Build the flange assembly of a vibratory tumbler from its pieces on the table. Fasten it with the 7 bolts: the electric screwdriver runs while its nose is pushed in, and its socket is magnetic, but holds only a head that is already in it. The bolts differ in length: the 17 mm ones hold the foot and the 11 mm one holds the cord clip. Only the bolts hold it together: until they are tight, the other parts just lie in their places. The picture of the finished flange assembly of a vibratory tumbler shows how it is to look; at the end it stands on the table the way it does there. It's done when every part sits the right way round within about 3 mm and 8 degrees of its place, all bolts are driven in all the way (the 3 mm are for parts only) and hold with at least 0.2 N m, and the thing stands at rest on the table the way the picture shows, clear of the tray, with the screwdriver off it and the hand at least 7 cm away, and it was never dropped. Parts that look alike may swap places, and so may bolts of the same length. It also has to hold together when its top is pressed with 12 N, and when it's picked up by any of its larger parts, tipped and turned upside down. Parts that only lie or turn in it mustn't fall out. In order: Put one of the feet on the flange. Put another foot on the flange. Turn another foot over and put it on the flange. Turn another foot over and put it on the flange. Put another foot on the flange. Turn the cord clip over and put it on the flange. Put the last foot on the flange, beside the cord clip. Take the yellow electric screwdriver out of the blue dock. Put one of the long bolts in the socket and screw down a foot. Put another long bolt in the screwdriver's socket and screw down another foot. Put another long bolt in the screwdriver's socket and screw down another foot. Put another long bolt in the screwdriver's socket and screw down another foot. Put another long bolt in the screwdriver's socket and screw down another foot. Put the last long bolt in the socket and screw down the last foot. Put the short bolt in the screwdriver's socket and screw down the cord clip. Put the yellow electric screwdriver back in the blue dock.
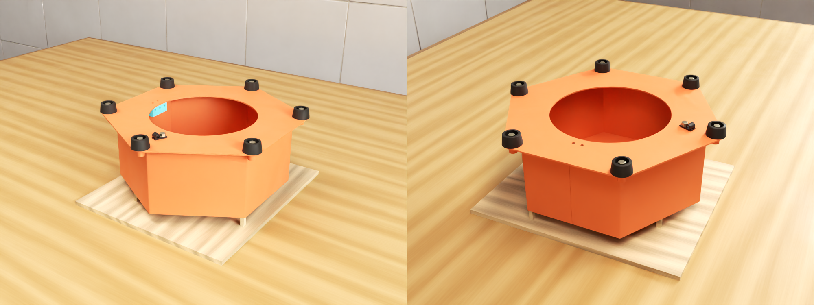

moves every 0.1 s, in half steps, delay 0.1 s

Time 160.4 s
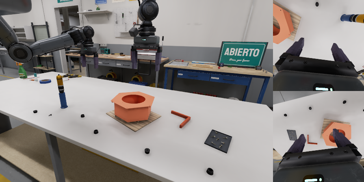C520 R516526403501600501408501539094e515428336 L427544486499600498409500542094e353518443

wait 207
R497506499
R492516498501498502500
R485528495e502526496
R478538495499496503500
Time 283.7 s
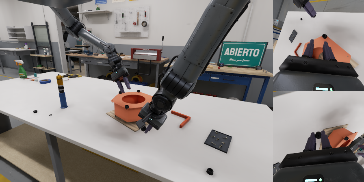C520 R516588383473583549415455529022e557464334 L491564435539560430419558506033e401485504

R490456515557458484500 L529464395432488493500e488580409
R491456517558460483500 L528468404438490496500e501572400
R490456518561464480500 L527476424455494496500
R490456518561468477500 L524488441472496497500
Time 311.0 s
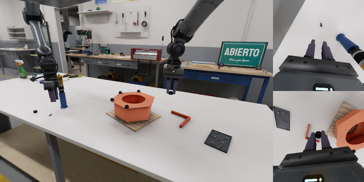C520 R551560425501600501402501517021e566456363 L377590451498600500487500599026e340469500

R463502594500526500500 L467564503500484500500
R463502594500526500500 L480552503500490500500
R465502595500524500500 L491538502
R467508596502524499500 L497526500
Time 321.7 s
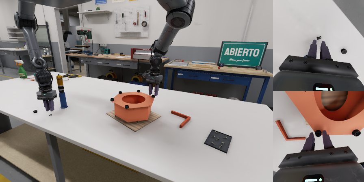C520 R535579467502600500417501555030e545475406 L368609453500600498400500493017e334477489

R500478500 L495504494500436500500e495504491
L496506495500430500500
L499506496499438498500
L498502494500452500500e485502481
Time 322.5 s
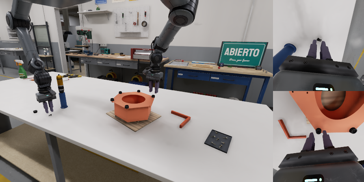C520 R535575467502600500417501555030e547473405 L368610453502600499436500423017e329478481

L498502497502464499500e459504418
L498502501502464499500e467504414
L500504500500458500500e474506397
L497504500500450500500e482510378
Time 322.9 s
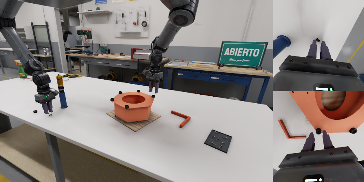C520 R535575467502600500417501555030e547473405 L368611453503600499460500408017e320479463

L496504498501444502500e493514366
L496506501501438502500e512520352
L496506501503432500500e533522346
L494504499503436500500e550522361
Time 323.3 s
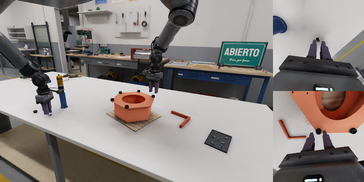C520 R535575467502600500417501555030e547473405 L366612453502600500504500400017e319482434

L494504499500444500500e559522387
L496508501500456500500e558520418
L497510500501468502500e550518447
L500512500501482502500e535514470
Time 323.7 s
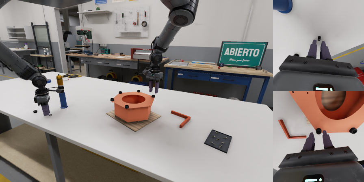C520 R535575467502600500417501555030e547473405 L364613453502600500539499408017e331487409

L501512502
L500508503e517510489
L500506500
L502508499e517508489
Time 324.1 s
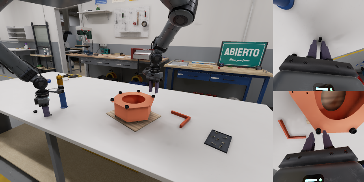C520 R535575467502600500416501555030e547473405 L364616453502600501547500412017e337489404

L501508502
L503504500500498500500
L501504502
hold
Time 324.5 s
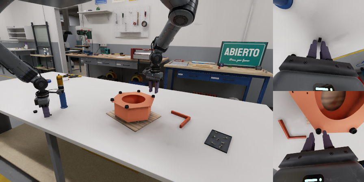C520 R535575467502600500417501555030e547473405 L364617453502600501547500412017e339490402

hold
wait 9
L501502502e508502494
L502500503
L502498503e510502493
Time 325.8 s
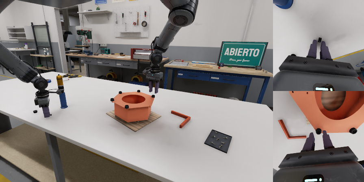C520 R535575467502600500417501555030e547473405 L364617453502600501548500412017e340490402

hold
hold
L499500498500500500483
hold
hold
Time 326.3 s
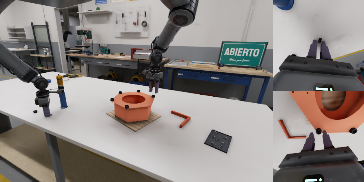C520 R535575467502600500417501555030e547473405 L364616453502600501547500412017e341491401

hold
hold
hold
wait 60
R497500500501496502488 L500494500
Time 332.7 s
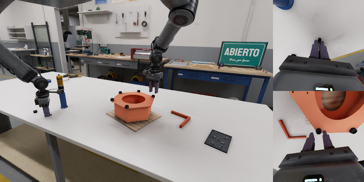C520 R535575467502600500417501555030e547473405 L364616453502600501547500412008e341491401

R487496500502486506500 L501476502e509492478
R475492497501472512500e507488502 L510456503504506495500e520484457
R461486495502456516500 L538440506511520479500e528476441
R451482495504444522500 L563432513522532466500e537474436
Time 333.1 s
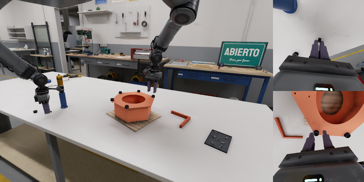C520 R531574467495600501409495541029e548471405 L366609454505600503544500410008e343489396

R444482495509436525500 L581430516532540456500e533474447
R444480495512434526500 L590430519537544454500
R442478494515434526500 L591428521543544454500
R439476496518436527500 L590426519549542455500
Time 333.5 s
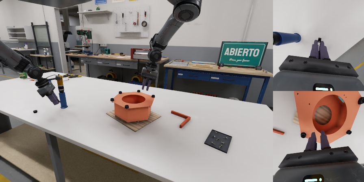C520 R519570467476597502403476493018e550469404 L384593457539590520517514402008e348483385

R441476495522436526500 L591424516552540455500
R444478493525438526500 L589420517556536457500
R444476493528438526500e508490497 L589418517560532459500
R444476493532440526500 L587420514562528463500
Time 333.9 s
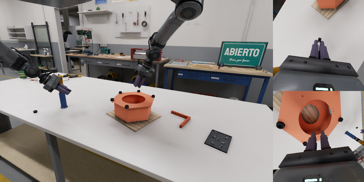C520 R506565466457590502425465444018e552467403 L403575460571561535499550413008e345479384

R445478494535442526500 L584418514563522464500
R442478494536444528500 L581418514566518464500
R442478494539446525500 L579424510566512467500
R442476494542448526500e501496502 L574432508560508469500
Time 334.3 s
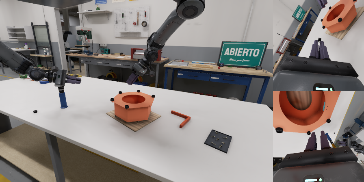C520 R493560465439579502464474410018e553466403 L420557461588521542505585447008e344482387

R443476491545450526500 L563442507549504475500
R444476495548454526500 L549456511537502482500
R442476494551456527500 L533478510518500491500
R442476494553458527500 L522494509505500496500
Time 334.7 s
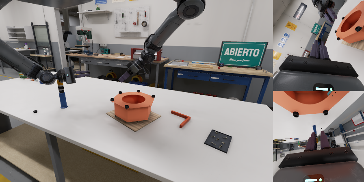C520 R482555463426567501499501400018e553466403 L432547462591493542518595476008e346489393

R447476493555460526500 L511500504
R448476492555462526500 L504500502
R447474493558466526500
R445476494561470527500e489508506
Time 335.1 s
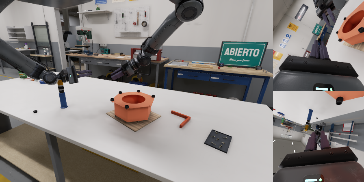C520 R469549460412548500526548417018e551468403 L435546463590491542520595478008e348491394

R445476494561472527500
R445476494562476525500
R445476494559480525500
R447478493553484523500
